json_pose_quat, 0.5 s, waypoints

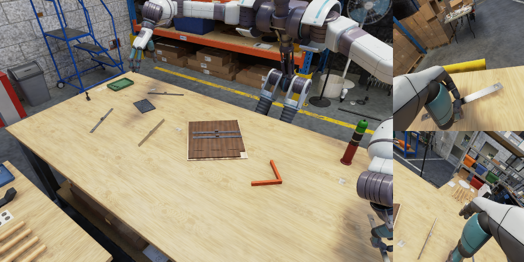R 689 -388 357, 0 0 -100, 98 17 0, 119, tips 21 -13 152, 30 130 154, 6 130 154. L 672 780 57, 13 -4 -99, 60 -79 11, 0, tips 24 -44 133, 28 -67 135, 9 -56 79. Base. Camera 1368 659 844, -56 -57 -60, -70 71 -3
{"right": {"position": [0.689, -0.388, 0.357], "rotation": [0.001, 0.643, 0.766, 0.002], "gripper": 0.119, "thumb": [0.021, -0.013, 0.152], "index": [0.030, 0.130, 0.154], "middle": [0.006, 0.130, 0.154]}, "left": {"position": [0.672, 0.780, 0.057], "rotation": [0.040, 0.944, 0.323, 0.056], "gripper": 0.000, "thumb": [0.024, -0.044, 0.133], "index": [0.028, -0.067, 0.135], "middle": [0.009, -0.056, 0.079]}, "base": [0.000, 0.000, 0.000]}

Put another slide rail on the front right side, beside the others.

{"right": {"position": [0.689, -0.389, 0.357], "middle": [0.006, 0.130, 0.155]}, "left": {"position": [0.660, 0.719, 0.081], "rotation": [0.050, 0.984, 0.162, 0.046], "gripper": 0.001, "thumb": [0.025, -0.051, 0.130], "index": [0.029, -0.062, 0.132]}}
